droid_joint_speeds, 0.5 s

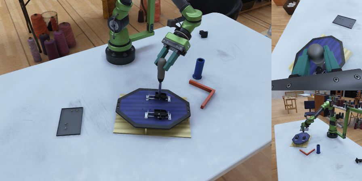R joints -31 21 -14 101 -78 85 -89, 436 -29 232, 23 -78 -59, -96 -28 0, 34. Camera 1015 -469 768, -64 36 -68, 49 87 -1

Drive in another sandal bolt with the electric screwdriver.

[0.00, 0.02, 0.00, 0.01, 0.00, -0.02, 0.04, 0.74]
